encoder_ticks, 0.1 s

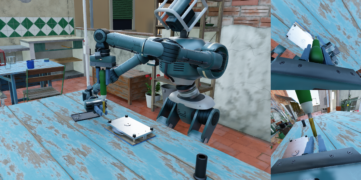R joints 43 41 -58 81 -36 47 -93, 521 -73 112, 17 98 -13, 99 -17 0, 15. L joints 102 -5 -84 52 -84 101 -92, 523 -59 274, 1 0 -100, 49 -87 0, 34. Torso joints 341. Base. Camera 1112 856 567, -62 -72 -30, -76 65 1
2542,2517,1389,2972,1638,2588,989,15,3211,1988,1088,2639,1096,3193,1000,34,341,0,0,2048

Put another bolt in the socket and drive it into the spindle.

2577,2580,1352,2996,1612,2596,1075,22,3211,1987,1087,2637,1096,3195,1000,0,341,0,0,2048
